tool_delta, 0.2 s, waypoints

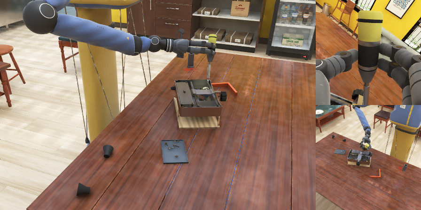R 245 467 1376, 99 13 6, 12 -44 -89, 31, tips 0 -27 176, 15 26 178, -15 26 178. Base. Camera 757, 0 48 87, 100 -1 0

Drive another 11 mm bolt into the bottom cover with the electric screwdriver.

R500519496501495482486t500520492i500484495m500484495
